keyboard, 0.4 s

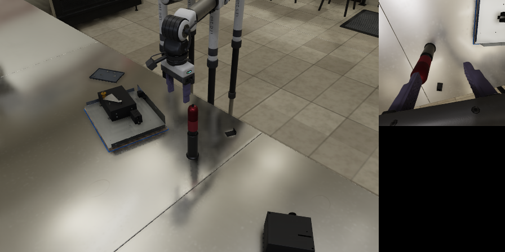R -37 597 877, 1 100 2, -65 0 76, 70. Base. Camera 856, 0 64 77, 100 0 0

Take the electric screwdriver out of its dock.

> d39 r3 s26 q1 j1
